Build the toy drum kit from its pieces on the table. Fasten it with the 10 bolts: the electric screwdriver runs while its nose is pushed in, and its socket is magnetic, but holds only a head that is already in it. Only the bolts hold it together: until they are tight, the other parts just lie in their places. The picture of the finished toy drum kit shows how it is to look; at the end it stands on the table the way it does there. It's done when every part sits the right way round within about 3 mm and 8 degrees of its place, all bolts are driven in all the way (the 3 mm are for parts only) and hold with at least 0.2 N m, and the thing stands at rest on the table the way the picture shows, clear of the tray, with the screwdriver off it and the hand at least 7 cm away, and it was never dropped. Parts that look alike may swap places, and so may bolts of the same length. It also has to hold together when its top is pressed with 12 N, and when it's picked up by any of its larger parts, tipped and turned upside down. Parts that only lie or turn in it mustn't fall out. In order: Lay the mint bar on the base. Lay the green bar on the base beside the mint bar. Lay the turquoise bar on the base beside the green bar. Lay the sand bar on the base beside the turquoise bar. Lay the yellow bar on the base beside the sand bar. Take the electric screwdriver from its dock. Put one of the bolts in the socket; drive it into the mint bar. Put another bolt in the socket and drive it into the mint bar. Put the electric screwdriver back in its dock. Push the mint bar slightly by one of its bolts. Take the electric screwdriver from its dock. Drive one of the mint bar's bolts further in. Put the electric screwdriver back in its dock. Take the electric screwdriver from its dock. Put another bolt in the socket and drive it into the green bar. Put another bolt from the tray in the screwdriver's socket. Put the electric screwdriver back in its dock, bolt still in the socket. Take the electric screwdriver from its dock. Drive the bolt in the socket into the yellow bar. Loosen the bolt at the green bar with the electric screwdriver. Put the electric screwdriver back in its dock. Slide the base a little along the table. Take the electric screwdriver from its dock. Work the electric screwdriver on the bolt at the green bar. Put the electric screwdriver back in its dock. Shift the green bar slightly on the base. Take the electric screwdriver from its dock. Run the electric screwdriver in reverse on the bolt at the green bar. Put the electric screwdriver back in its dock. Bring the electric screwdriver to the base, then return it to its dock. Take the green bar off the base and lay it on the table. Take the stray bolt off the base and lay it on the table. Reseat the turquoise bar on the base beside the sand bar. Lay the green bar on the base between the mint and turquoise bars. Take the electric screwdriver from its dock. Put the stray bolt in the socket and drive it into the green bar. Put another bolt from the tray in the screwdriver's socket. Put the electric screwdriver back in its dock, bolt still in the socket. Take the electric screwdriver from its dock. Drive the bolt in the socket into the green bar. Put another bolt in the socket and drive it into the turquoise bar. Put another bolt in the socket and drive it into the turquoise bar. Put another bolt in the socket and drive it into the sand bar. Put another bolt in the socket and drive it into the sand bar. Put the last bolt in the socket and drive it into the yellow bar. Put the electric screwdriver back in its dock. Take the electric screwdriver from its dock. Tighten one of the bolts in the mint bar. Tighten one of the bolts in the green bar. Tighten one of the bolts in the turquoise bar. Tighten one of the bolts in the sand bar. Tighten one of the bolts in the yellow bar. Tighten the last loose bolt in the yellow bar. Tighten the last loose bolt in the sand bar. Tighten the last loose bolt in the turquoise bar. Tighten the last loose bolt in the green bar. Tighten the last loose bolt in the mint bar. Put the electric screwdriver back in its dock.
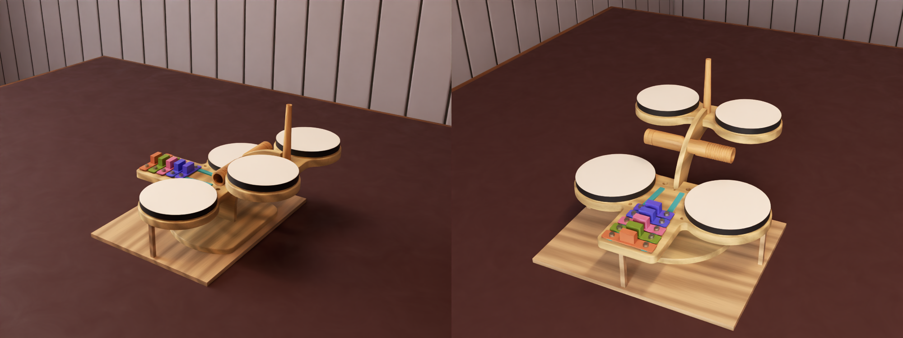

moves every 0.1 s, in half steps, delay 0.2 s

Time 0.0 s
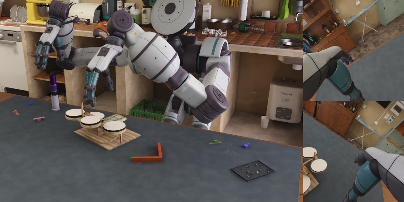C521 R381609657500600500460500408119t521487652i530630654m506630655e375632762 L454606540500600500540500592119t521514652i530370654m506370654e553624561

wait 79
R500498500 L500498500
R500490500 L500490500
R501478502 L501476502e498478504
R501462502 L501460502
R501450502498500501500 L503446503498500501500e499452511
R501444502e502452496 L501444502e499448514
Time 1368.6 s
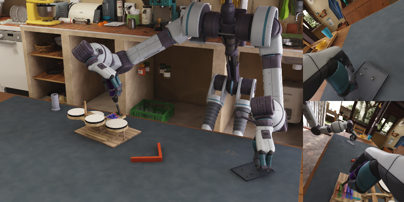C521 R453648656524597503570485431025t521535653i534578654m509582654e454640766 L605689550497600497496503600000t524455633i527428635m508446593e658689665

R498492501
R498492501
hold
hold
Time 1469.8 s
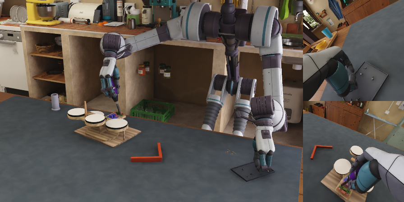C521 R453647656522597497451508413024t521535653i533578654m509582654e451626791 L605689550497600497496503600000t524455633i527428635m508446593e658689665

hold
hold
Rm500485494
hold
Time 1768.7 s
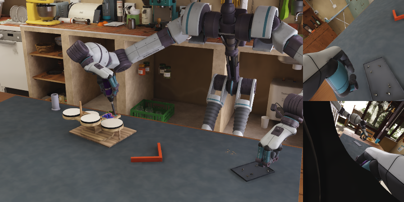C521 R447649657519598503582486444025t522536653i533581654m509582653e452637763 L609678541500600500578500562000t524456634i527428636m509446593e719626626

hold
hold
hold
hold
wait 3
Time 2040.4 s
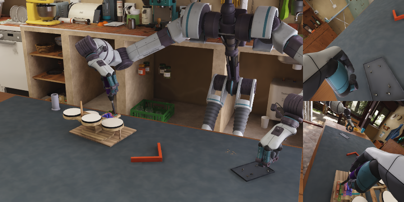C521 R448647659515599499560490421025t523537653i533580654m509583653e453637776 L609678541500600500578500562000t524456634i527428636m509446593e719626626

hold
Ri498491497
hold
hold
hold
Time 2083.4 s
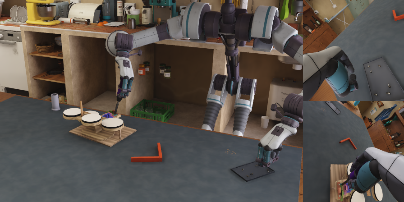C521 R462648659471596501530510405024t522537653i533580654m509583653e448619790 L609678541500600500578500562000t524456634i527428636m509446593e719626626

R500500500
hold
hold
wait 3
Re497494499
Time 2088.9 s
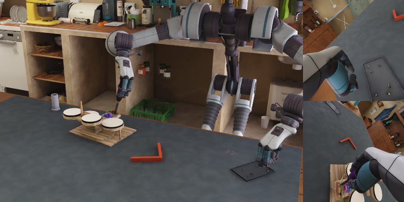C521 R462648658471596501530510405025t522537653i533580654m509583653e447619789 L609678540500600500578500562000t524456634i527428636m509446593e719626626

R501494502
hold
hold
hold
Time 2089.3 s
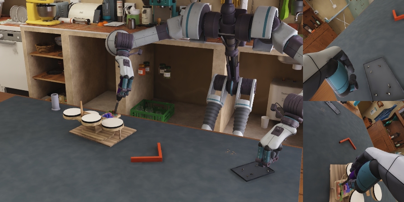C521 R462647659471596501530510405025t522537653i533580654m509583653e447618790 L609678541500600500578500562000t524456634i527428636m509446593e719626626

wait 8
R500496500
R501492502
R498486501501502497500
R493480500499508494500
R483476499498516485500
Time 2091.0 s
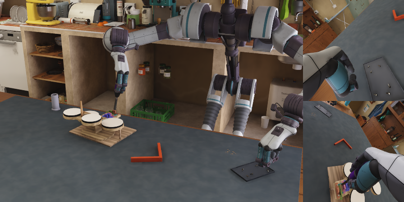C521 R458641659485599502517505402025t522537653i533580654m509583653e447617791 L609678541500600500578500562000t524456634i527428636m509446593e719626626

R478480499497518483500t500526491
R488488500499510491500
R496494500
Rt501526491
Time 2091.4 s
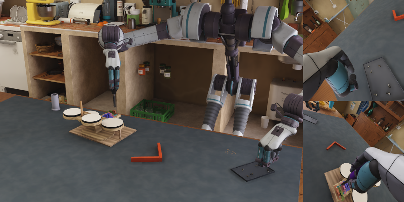C521 R454638658499600501503501400025t521537653i533580654m509583653e447616792 L609678541500600500578500562000t524456634i527428636m509446593e719626626

hold
hold
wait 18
Rt502526491
R494496506499504498500
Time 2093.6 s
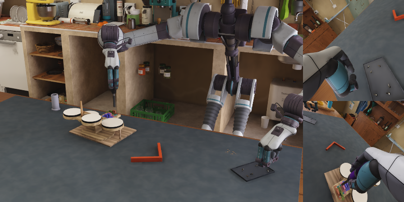C521 R453637658499600501503501400025t521537653i533580654m509583653e447616792 L609678541500600500578500562000t524456634i527428636m509446593e719626626

R483494515499508498500
R463490528500516500500
R443490538500524500500
R424488545498528501500e511482548
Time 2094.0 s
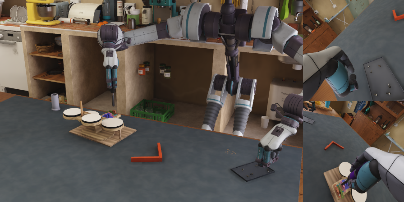C521 R450637661500600501497501400025t522537653i533580654m509583653e447612796 L609678540500600500578500562000t524456634i527428636m509446593e719626626

R416488550499532503500e519516538
R415490553501534502500
R416488554501534502500t500526491
R417490556501534502500
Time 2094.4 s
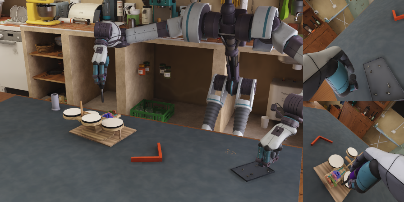C521 R433635671500600500474500403025t522537653i533580654m509583653e450612805 L609678540500600500578500563000t524456634i527428636m509446593e719626626

R414488558501536502500
R409490559501536502500
R409496559501536502500
R409498561501536502500
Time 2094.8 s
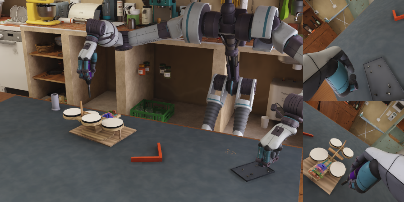C521 R415633683500600500451500413025t522537653i533580654m509583653e454618809 L609678541500600500578500562000t524456634i527428636m509446593e719626626

R410498563501536502500
R410498563503536501500
R408498560504538502500
R411500558502536503500
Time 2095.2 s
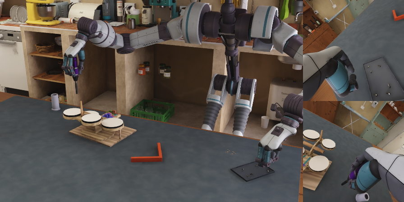C521 R396633696501600500430501428025t522537653i533580654m509583653e457622811 L609678541500600500578500562000t524456634i527428636m509446593e719626626

R416502554502534503500
R419504555501534502500
R418502553501534502500
R428504547501530502500
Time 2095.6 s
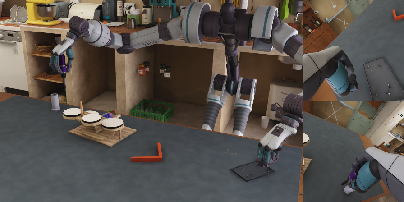C521 R378634708501600500415501448025t522537653i533580654m509583653e456621812 L609678541500600500578500563000t524456634i527428636m509446593e719626626

R439504538501524502500
R458502526502518503500
R476500515502512503500
R492498505
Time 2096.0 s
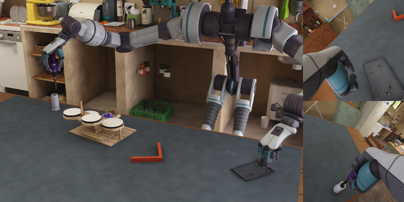C521 R364635716501600501407501464025t522537653i533580654m509583653e455619811 L609678541500600500578500562000t524456634i527428636m509446593e719626626

R498496501
R500496500
hold
hold
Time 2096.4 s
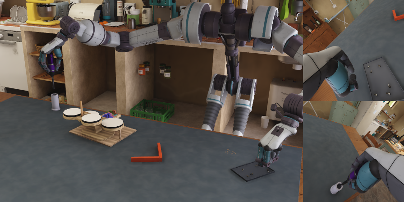C521 R363635717500600501406500466025t522537653i533580654m509583653e455618811 L609678541500600500578500562000t524456634i527428636m509446593e719626626

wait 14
R500500500
R500504500
R500512500
R502522499
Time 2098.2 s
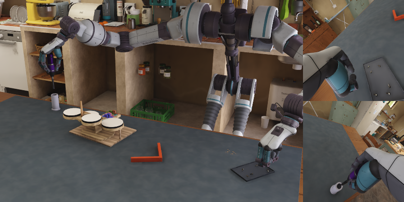C521 R363636717500600501406500466025t522537653i533580654m509583653e455619811 L609678541500600500578500563000t524456634i527428636m509446593e719626626

R502534499
R502544499
R501552502e510520505
R501558502
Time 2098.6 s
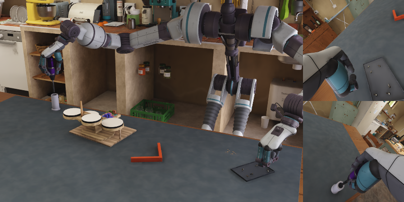C521 R363644717500600501406500466025t522537653i533580654m509583653e457622811 L609678541500600500578500563000t524456634i527428636m509446593e719626626

R500558500
R501552497
R501542497
R501528497
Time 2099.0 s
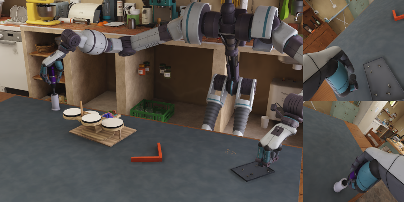C521 R363655717500600501406500466025t522537653i533580654m509583653e459627812 L609678541500600500578500563000t524456634i527428636m509446593e719626626

R502518499
R502506499
hold
hold
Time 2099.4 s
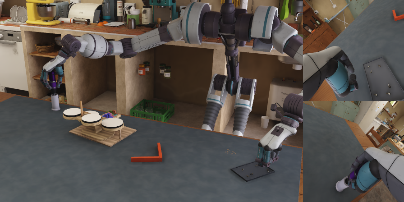C521 R363660716500600501406500466025t522537653i533580654m509583653e460629812 L609678541500600500578500562000t524456634i527428636m509446593e719626626

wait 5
R500498500
R501500502
R501504502499500498500
R501510502
R498512501
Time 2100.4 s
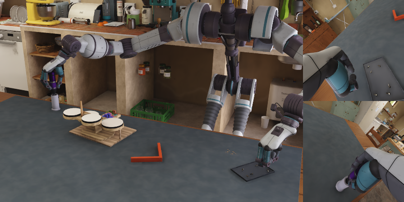C521 R363661716500600501406501466025t522537653i533580654m509583653e460629812 L609678541500600500578500562000t524456634i527428636m509446593e719626626

R498516501
R500512500
R500508500
R500504500
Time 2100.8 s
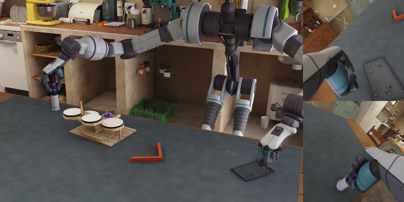C521 R363664716501600501406501466025t522537653i533580654m509583653e461631811 L609678541500600500578500563000t524456634i527428636m509446593e719626626

hold
hold
hold
hold
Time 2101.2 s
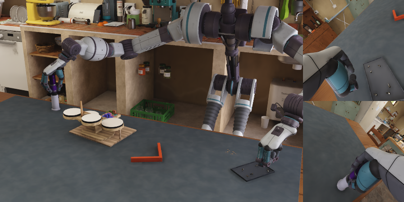C521 R363664716501600501406501466025t522537653i533580654m509583653e461631811 L609678541500600500578500562000t524456634i527428636m509446593e719626626

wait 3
R497502499t500522493i499493498m500485494
Rt500509498i500497500m500494498
R500500500t500500499i500501500m499500500
Rt500500499m500501500
Rt500500499i500501500m500501500
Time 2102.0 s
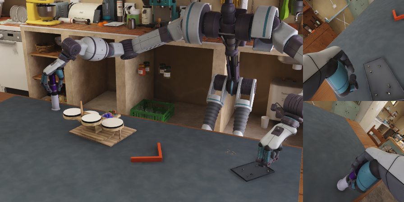C521 R363664716501600501406501466028t522534653i533581654m509584653e461631811 L609678541500600500578500563000t524456634i527428636m509446593e719626626

Ri500501500m500501500
Rt500499500i500503500m500502500
Rt500494501i500507500m500507500
Rt500488501i500511500m500511500
Rt499487501i500512501m500512501
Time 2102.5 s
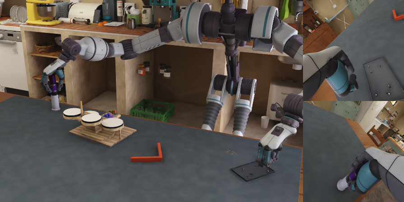C521 R363664716500600501406501466031t522533652i533583654m509586653e461631811 L609678541500600500578500563000t524456634i527428636m509446593e719626626

Rt499488500i500511500m500511501
hold
Rt500496500i501504500m500503500
Rm500499500
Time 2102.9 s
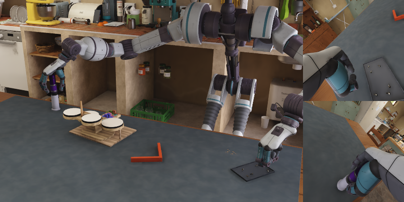C521 R363664716500600501406501466060t521518653i533598655m509601654e461631811 L609678541500600500578500562000t524456634i527428636m509446593e719626626

Rm500498500
hold
R502498499
hold
hold
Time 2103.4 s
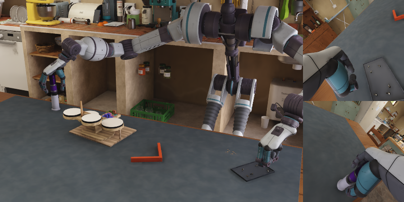C521 R363664716500600501406501466064t521516653i534600655m509601654e461631812 L609678541500600500578500562000t524456634i527428636m509446593e719626626

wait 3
R498498501
R500492500
R502482499
R503468501
R501454502
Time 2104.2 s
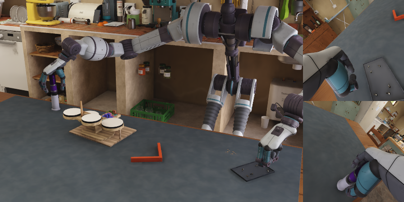C521 R363663716500600501406501466064t521516653i534600655m509600654e461630812 L609678541500600500578500562000t524456634i527428636m509446593e719626626

R501442502
R501436502
R501430502
R503430501t500499500i500501500m500501500e484462501
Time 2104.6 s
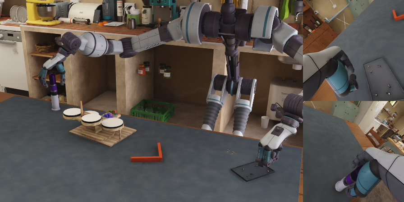C521 R364653717500600501406500466064t521516653i534600655m509600654e459626812 L609678541500600500578500562000t524456634i527428636m509446593e719626626

R502430499t500497500i500503500m500503500
R501434497
R501438497
R498444497
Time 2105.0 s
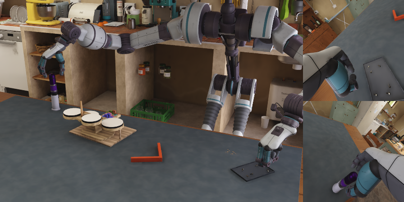C521 R364638717500600501406500466068t521514653i534602655m509602654e456619811 L609678541500600500578500562000t524456634i527428636m509446593e719626626

R497456499
R496470500
R497484499
hold
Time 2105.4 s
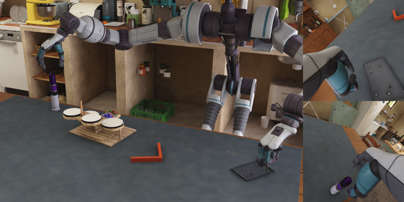C521 R364627716500600501406501466070t521513653i534603655m509603654e453614810 L609678541500600500578500562000t524456634i527428636m509446593e719626626

R500500500
hold
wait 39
Re501512494
Re502526485
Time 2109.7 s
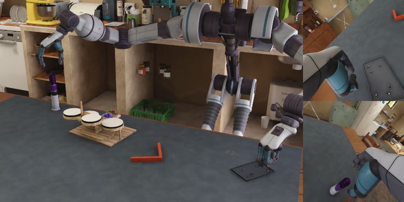C521 R364626716500600501406501466070t521513653i534603655m509603654e453613810 L609678541500600500578500562000t524456634i527428636m509446593e719626626

Re501538476
Re502540473
R500502500e503542470
Re503538467
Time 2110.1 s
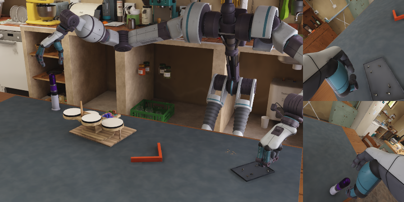C521 R364626716500600501406501466070t521513653i534603655m509603654e454620806 L609678541500600500578500562000t524456634i527428636m509446593e719626626

Re503536467
hold
hold
hold
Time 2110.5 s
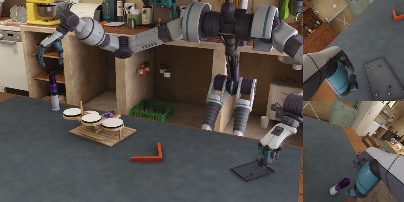C521 R364626716500600500406501466070t521513653i534603655m509603654e454627800 L609678541500600500578500563000t524456634i527428636m509446593e719626626

hold
hold
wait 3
Rt500496501i498505501m500493498
Rt500488501i494514501m498474486
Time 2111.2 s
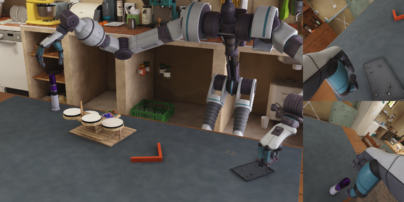C521 R364626716500600501406501466070t521513653i534603655m509603654e454627800 L609678541500600500578500562000t524456634i527428636m509446593e719626626

Rt500481500i493519500m498459464
Rt501480498i492516498m500462449
Rt501485498i493511497m501480461
Ri497506498m501494482
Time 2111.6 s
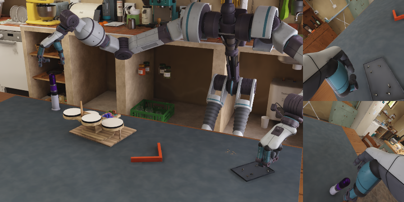C521 R364626716500600501406501466078t521494654i526624655m507560617e454627800 L609678541500600500578500562000t524456634i527428636m509446593e719626626

Rt500497499i498503499m501498492
Rm500500494
hold
hold
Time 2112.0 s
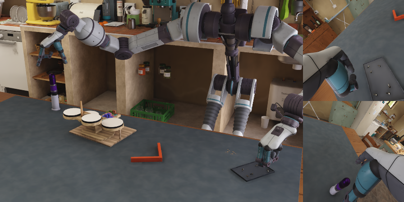C521 R364626716500600501406501466085t522486652i522629653m508554595e454627800 L609678541500600500578500563000t524456634i527428636m509446593e719626626

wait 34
R502500496503498501500t500509502i500497501
R509498488507494503500t499512502i499494502
R521494473511486507500t499514501i499491501
R535490455519476512500t500512500i500490501
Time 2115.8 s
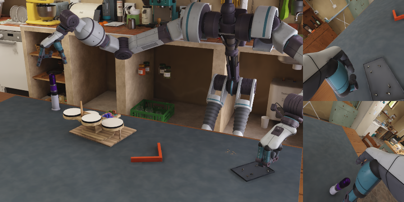C521 R365626715499600504407500464073t521496654i521624654m508555593e454626800 L609678541500600500578500563000t524456634i527428636m509446593e719626626

R547488440526468515500t500509500i500491500
R557486432529464517500t500509500i500494499
R562486429532460520500t500508498i500494499
R564486425531458523500t501510491i500492499
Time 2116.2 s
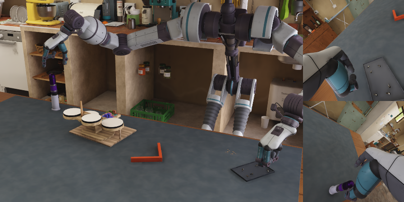C521 R374624703484596522418499443054t521509653i521612655m508555593e451618801 L609678541500600500578500563000t524456634i527428636m509446593e719626626

R563488423527458525500t502510485i500491496e483456487
R564494420524458527500t502509483i501490490
R567500423523458530500t501506488i502491485
R566498428520456532500t501507494i503491485
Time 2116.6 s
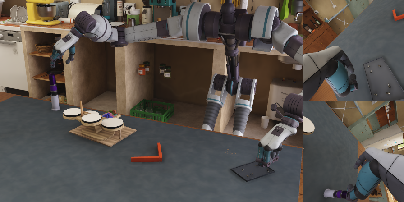C521 R385621689461587532436499423036t523521639i522600650m508555593e447608798 L609678541500600500578500563000t524456634i527428636m509446593e719626626

R567500433518456533500t500509498i502492491
R568502434517458534500t500510500i501491497
R568508434513458536500t500506500i501490499
R565514431509458537500i501489500
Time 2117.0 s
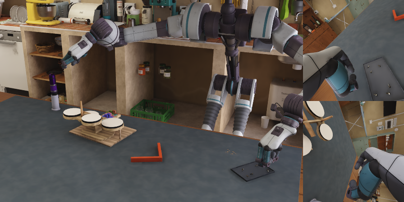C521 R398620675433569527462499407020t524531633i525588636m508555593e446609794 L609678541500600500578500562000t524456634i527428636m509446593e719626626

R564518429507458538500t500503500i501494500
R561518431505458539500t500506500i501495500
R559522435503458538500t500503500i500499499
R557528436498458539500t501499499i501494498m500500498
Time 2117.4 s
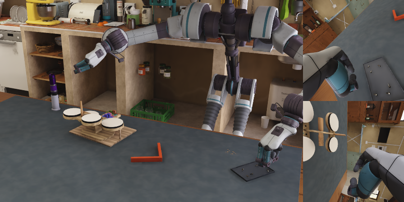C521 R410622659411546507492499400009t524537633i526578636m508555593e447615792 L609678541500600500578500563000t524456634i527428636m509446593e719626626

R555538437497456540500t501505496i502489495m500499496
R555544437492456540500t502512494i503484493
R553550441492460536500t501514494i502486494m500500496
R546556448491466531500t501509497i501495498m501500496
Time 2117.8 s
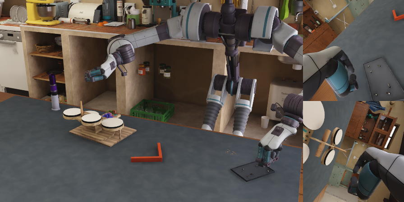C521 R424629643404516475525499403000t526546629i529564629m508554589e450622793 L609678541500600500578500562000t524456634i527428636m509446593e719626626

R532552461493474523500t499495504i498511506m500500503e523548502
R517550478495484515500t499494504m500500503
R505544490497490507500i498509504
R500546496m500501503
